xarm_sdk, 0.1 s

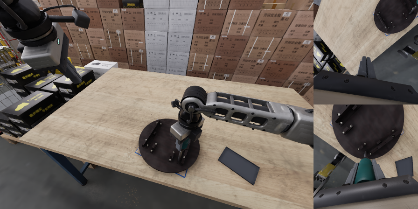R 399 -32 160, 0 0 -100, 75 -66 0, 36. L 385 297 408, 37 8 -93, -83 -42 -37, 0. Base. Head 11 40. Camera 123 16 572, 75 15 -64, 19 -98 0
right.set_servo_cartesian([399.0, -31.9, 159.9, 179.8, -0.1, 48.7])
right.set_gripper_position(277)
left.set_servo_cartesian([384.6, 296.8, 407.9, -158.4, -5.0, -64.8])
left.set_gripper_position(3)
base.move(0.0, 0.0, 0.0)
head.move(11.0, 40.0)

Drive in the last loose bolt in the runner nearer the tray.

right.set_servo_cartesian([398.9, -32.0, 154.2, 179.9, -0.4, 48.6])
right.set_gripper_position(203)
left.set_servo_cartesian([385.2, 296.8, 407.6, -158.5, -5.0, -64.8])
left.set_gripper_position(40)
